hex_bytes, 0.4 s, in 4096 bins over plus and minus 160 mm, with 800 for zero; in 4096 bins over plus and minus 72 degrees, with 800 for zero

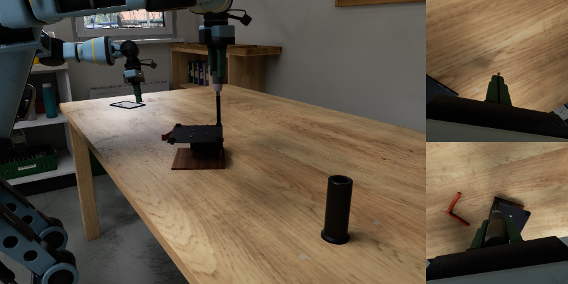R 9 125 998, 1 100 1, 49 1 -87, 35. L -318 296 1496, 13 97 -20, -10 -18 -98, 2. Base. Camera 356, -1 31 95, 100 2 0

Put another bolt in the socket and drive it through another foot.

7F47D2800800800800FFFA95BD88CB74A8AF8E7FFF800800800
